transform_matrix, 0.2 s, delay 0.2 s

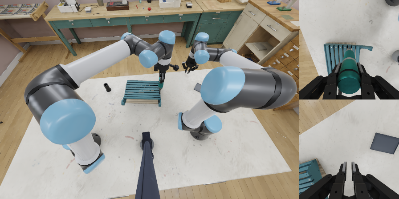R 518 -400 200, 1 0 -100, -46 -89 -1, 12. L 381 -142 294, 1 0 -100, -99 14 -1, 39. Camera -94 -7 847, 49 -6 -87, -11 -99 0
right matrix: 0.889 -0.458 0.008 0.518 -0.458 -0.889 0.003 -0.400 0.006 -0.006 -1.000 0.200; gripper: 0.012
left matrix: -0.142 -0.990 0.007 0.381 -0.990 0.142 -0.001 -0.142 0.000 -0.007 -1.000 0.294; gripper: 0.039

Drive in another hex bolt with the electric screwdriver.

right matrix: 0.889 -0.457 0.008 0.518 -0.457 -0.889 0.003 -0.400 0.006 -0.006 -1.000 0.200
left matrix: -0.143 -0.990 0.003 0.380 -0.990 0.143 0.002 -0.142 -0.002 -0.002 -1.000 0.290; gripper: 0.029
